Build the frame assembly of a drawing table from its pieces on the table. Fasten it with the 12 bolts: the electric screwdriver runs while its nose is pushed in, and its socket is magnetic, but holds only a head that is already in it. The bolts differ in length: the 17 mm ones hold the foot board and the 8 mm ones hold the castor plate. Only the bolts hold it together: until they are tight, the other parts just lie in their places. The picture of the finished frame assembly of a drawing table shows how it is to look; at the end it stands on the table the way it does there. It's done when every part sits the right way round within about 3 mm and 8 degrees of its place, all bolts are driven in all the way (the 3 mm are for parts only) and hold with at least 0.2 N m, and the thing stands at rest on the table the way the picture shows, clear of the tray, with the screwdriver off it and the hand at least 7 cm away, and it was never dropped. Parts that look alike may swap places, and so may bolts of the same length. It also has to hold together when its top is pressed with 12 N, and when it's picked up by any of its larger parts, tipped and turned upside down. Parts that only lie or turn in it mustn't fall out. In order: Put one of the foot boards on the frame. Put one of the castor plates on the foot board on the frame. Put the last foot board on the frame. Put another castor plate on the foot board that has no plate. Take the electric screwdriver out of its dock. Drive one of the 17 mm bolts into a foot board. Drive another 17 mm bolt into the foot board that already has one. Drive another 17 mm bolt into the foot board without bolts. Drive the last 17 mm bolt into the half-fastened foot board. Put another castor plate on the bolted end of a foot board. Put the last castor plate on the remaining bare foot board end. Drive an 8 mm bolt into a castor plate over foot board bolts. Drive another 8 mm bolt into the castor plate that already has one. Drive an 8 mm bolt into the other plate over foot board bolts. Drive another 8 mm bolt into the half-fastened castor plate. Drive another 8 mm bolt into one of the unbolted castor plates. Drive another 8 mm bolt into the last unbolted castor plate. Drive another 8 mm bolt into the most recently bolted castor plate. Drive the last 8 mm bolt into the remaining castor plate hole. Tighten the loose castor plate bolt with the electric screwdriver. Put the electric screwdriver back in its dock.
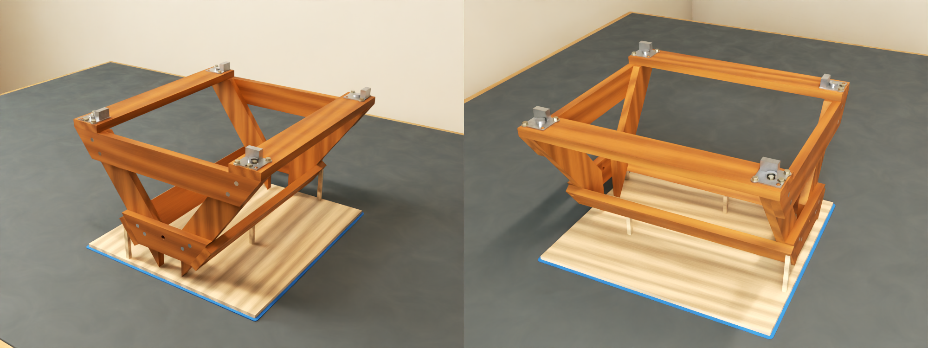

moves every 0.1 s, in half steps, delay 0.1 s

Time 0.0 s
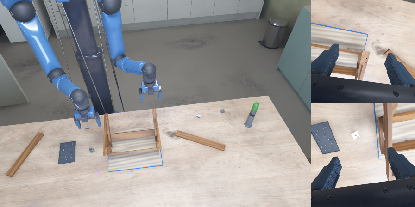C548 R406766454499600501599500513094e357727514 L489767500500600500599500512094e439733557

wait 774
R498500501
R489504500501502502500
R475510497501502504497
R453520495504504505507
R431528494505506507490
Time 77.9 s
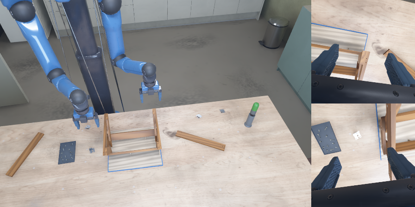C548 R402768453498600502599502511094e354728514 L489767500500600500599500512094e439733557

R413534492506508509496
R405538493507510508493
R403540494507510508500
R402540497507510506494
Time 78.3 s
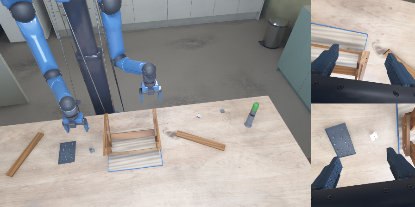C548 R382776452493599507600507505087e347730517 L488767500500600500599500512094e439733557

R402540498506510504500
R402540498506512504496
R402540498506512504500
R403538496503512501496
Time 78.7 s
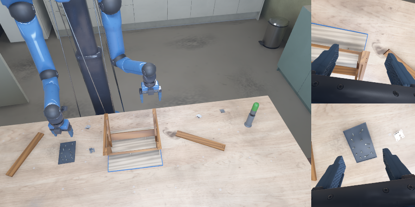C548 R358786451491599514599510496077e341731520 L489767500500600500599500512094e439733557

R403538496500512500500
R404538498500512500496
R405538495499512498500
R407538494497512497496
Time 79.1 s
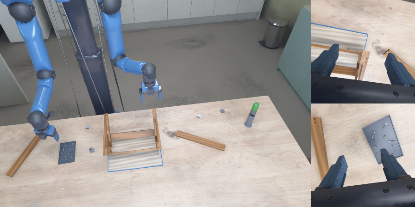C548 R337795451494599515599508486069e336732522 L489767500500600500599500512094e439733557

R405538493495512498500
R403538494493512499500
R405536493490512497500
R405536493488512498500
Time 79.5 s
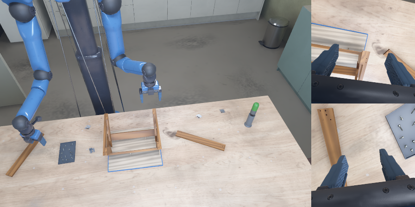C548 R316804450498599511597504477065e331731521 L489767500500600500599500512094e439733557

R403536490487510499500
R407536488485510500500
R433544490489506500500
R462550492492504501500
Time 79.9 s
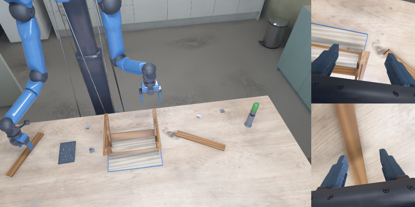C548 R298811449500600503595501470065e326730518 L488767500500600500599500512094e439733557

R483542494
R495528498498500501500
R502514499
hold
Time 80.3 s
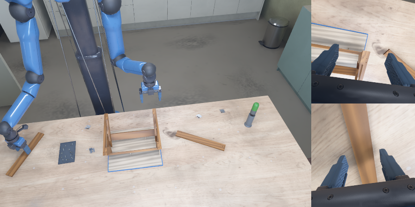C548 R295820448500600501595500469065e324729515 L489767499500600500599500512094e439733557

hold
hold
hold
hold
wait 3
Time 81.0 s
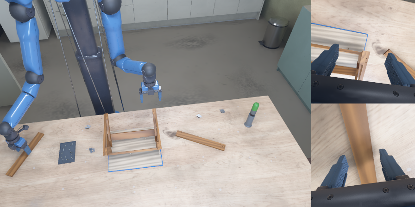C548 R295820448500600501595500469065e324729515 L489767500500600500599500512094e439733557

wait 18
R500506500
R498512501
R498518501
R500522500
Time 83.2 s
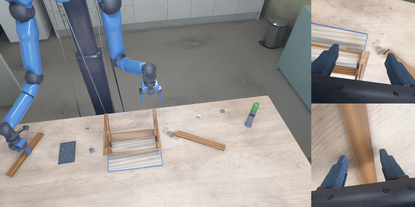C548 R295823448500600501595500469065e323729514 L489767500500600500599500512094e439733557

R500520500
R500516500
R500508500
hold
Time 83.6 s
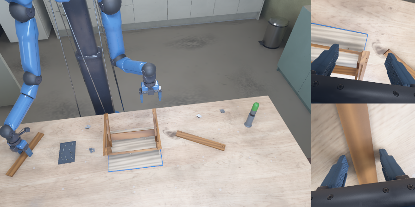C548 R295826448500600501595500469065e322728512 L488767499500600500599500512094e439733557

R501500502500500500460
R501500502500500500460
R500500500500500500460
hold
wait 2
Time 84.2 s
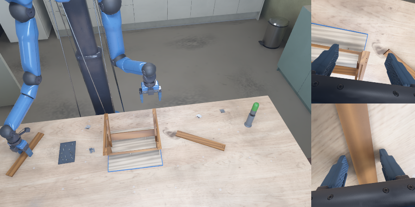C548 R295826448500600501595500469057e322728512 L489767500500600500599500512094e439733557

R500500500500500500460
R500500500500500500460
R500500500500500500490
R500500500500500500490
R500500500500500500490
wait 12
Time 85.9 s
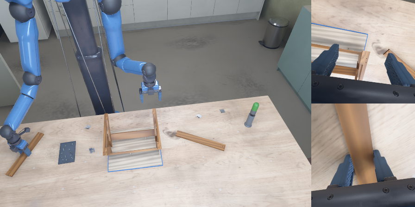C548 R295826448500600501595500469041e322728511 L489767500500600500599500512094e439733557

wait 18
R500494500
R500484500
R507470501500496500500
R522454500502484499500
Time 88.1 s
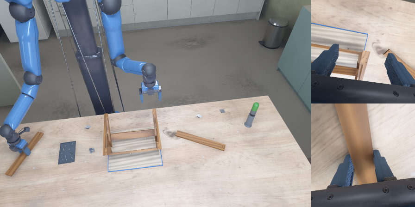C548 R296821448500600501596500472041e323729514 L488767499500600500599500512094e439733557

R540446499502470499500
R564444493504452500500
R583448492506440500500
R589450490506436498500
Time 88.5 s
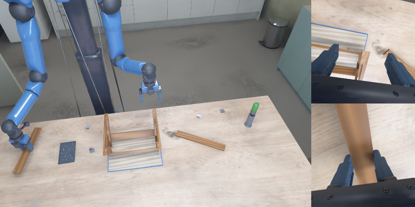C548 R308811447499600503600501504041e329731519 L488767500500600500599500512094e439733557

R589450490505436496500
R589448490503436497500
R588446493501436497500
R588446493501436497500
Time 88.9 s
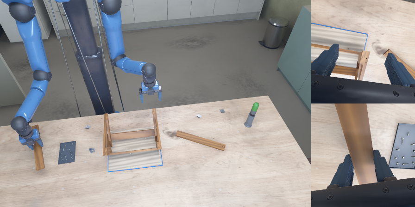C548 R328799444499600505586498550041e333732521 L488767499500600500599500512094e439733557

R587444491501438497500
R586444489501438497500
R587444486499438496500
R587446486499440496500
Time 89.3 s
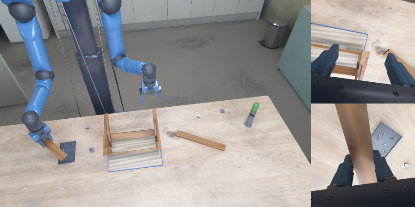C548 R349785442498600504548497588041e337731519 L489767499500600500599500512094e439733557

R588446488499440496500
R589444490499440496500
R584448494497444497500
R572456497497452497500
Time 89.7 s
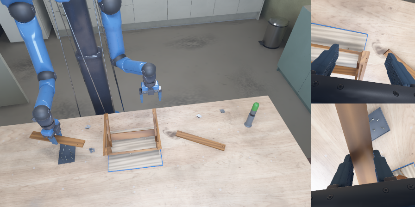C548 R368774440499600501506499600041e343729514 L489767499500600500599500512094e439733557

R557466496497462499500
R536478498499474498500
R519486499499486498500
hold
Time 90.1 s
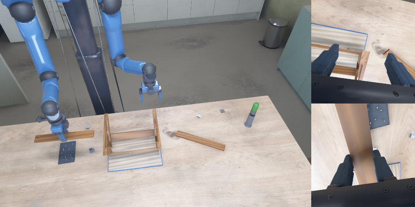C548 R375770439500600500489500599041e346728512 L489767500500600500599500512094e439733557

R502498499
R500500500500500500500
hold
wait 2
B499503500
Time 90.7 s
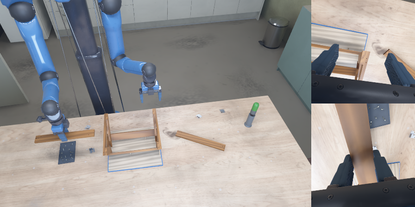C548 R375769439500600500489500599041e346728512 L489767500500600500599500512094e439733557

B496509500
B494515500
B492519500
B490524500
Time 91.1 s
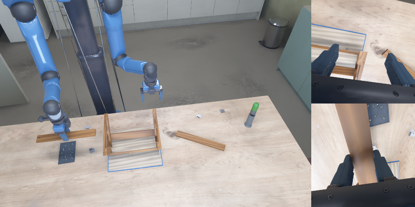C548 R380770442500600500489500599041e352728515 L493767502500600500599500512094e444733560

B488528500
B487532500
B486536500
B484539500
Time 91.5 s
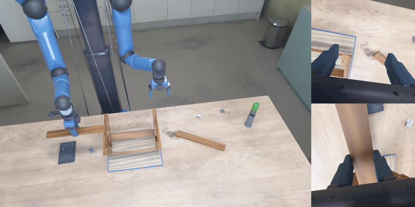C548 R393770450500600500489500599041e365728522 L507767510500600500599500512094e458733568

B483542500
B482544500
B482545500
B481546500
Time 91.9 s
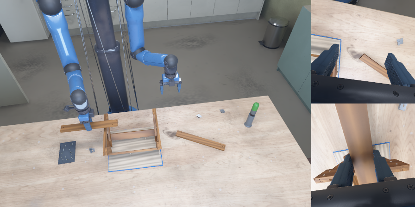C548 R412769460500600500489500599041e383728532 L525767520500600500599500512094e476733578

B481546500
B481546500
B482545500
B483543500
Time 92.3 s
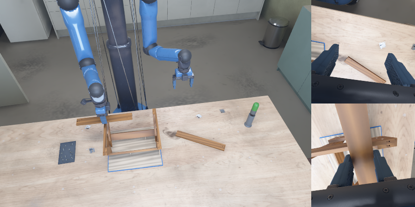C548 R431769471500600500489500599041e402728543 L544767531500600500599500512094e495733589

B483541500
B484538500
B486535500
B488531500
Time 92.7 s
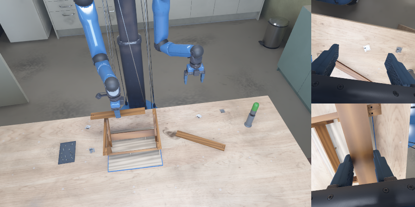C548 R447769480499600500489500599041e418728552 L561767540500600500599500512094e511733598

B489527499
B491522500
B493517500
B495512500
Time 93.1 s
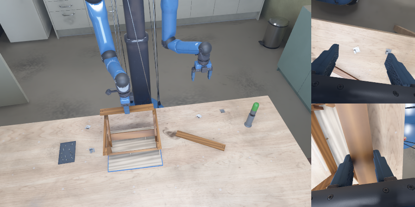C548 R457769485499600500489500599041e428728558 L570767546500600500599500512094e521733603

B497507500
hold
hold
hold
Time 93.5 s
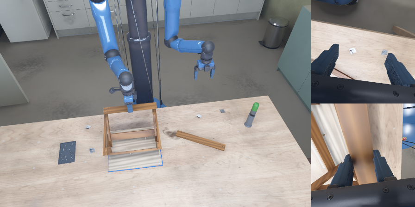C548 R458769486500600500489500599041e429728559 L572767547500600500599500512094e522733604

hold
hold
hold
hold
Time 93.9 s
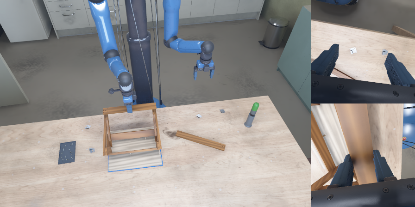C548 R458769486500600500489500599041e429728559 L572767546500600500599500512094e522733604

hold
hold
hold
hold
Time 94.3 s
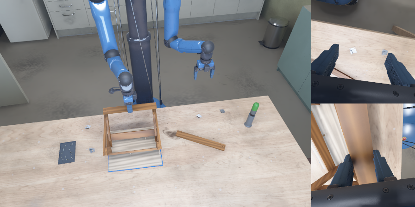C548 R458770486500600500489500599041e429728559 L572767546500600500599500512094e522733604

hold
hold
hold
hold
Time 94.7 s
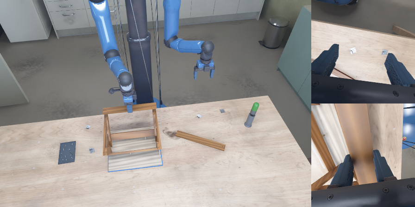C548 R458769486500600500489500599041e429728559 L572767546500600500599500512094e522733604

hold
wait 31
R500500500
R498508501
R496516500
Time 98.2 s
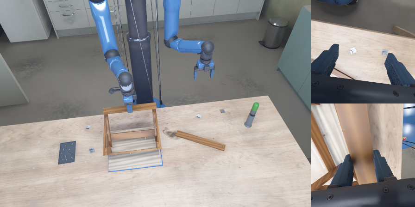C548 R458770486500600500489500599041e429728559 L572767546500600500599500512094e522733604

R496528500
R496536500
R497530499
R500520500
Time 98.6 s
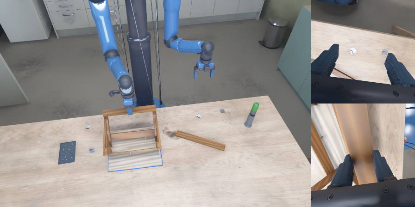C548 R457777486500600500489500599041e429729560 L572767546500600500599500512094e522733604

R500510500
hold
hold
hold
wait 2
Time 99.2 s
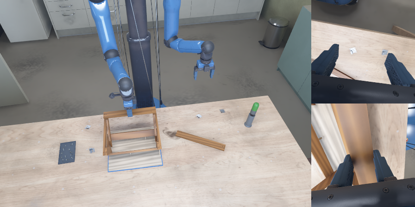C548 R457778486500600500489500599041e429729560 L572767546500600500599500512094e522733604

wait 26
R501502502
R501504504
hold
R501502502
R500504500
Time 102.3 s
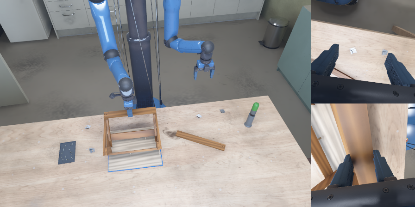C548 R457779486500600500489500599041e428729560 L572767546500600500599500512094e522733604

hold
R500502500
R501502502
R501502502
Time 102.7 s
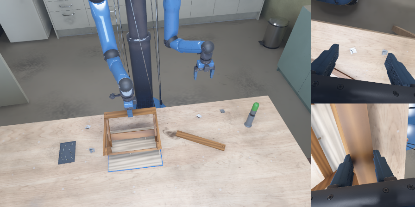C548 R457780486499600500489500599041e429729560 L572767546500600500599500512094e522733604

R500502500500500500500
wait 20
R500502500500500500521
hold
hold
hold
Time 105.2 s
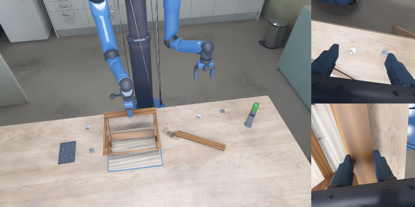C548 R457780486499600500489500599041e429729560 L572767547500600500599500512094e522733604

R500500500
hold
hold
R499492503
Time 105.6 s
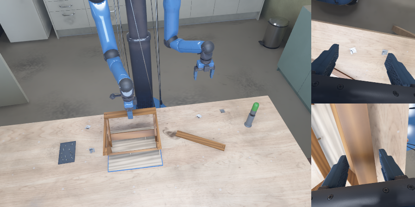C548 R457780486499600500489500599062e429729560 L572767546500600500599500512094e522733604

R498480501
R500466500
R502456499
R501460502
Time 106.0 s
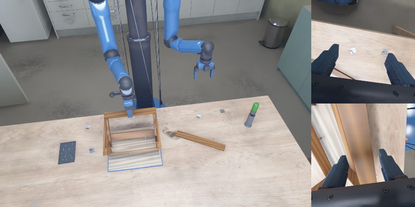C548 R457775486499600500489500599062e429729560 L572767546500600500599500512094e522733604

R500472500
R500486500
hold
hold
